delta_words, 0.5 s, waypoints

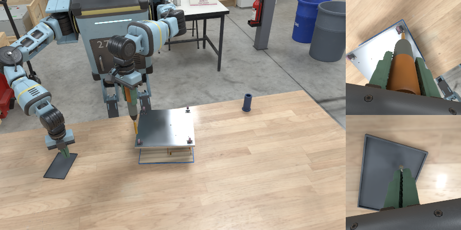R -517 892 858, 0 100 0, 93 0 37, 2. L -183 587 844, 0 100 -1, -74 1 68, 34. Base. Camera 927, -2 62 78, 100 4 0

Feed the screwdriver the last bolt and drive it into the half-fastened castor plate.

R up 15 tipaway 0 close 1 L right 0 tipaway 0 close 33 B500500500
